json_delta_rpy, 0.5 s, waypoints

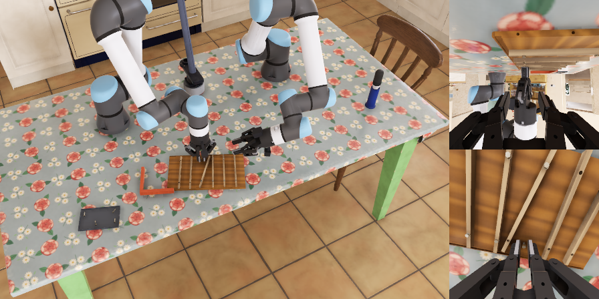R 452 -153 799, 1 0 -100, -18 -98 0, 12. L 512 -17 853, -39 -84 -37, 90 -43 1, 48. Camera 1603 -565 2151, -62 28 -73, 42 91 -1

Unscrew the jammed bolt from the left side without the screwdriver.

{"right": {"position": {"x": 0.1, "y": 0.1, "z": 0.1}, "rotation": {"roll": 0.1, "pitch": 0.1, "yaw": -49.5}}, "left": {"position": {"x": -0.1, "y": -0.1, "z": 0.1}, "rotation": {"roll": 0.0, "pitch": 0.0, "yaw": -0.1}}}
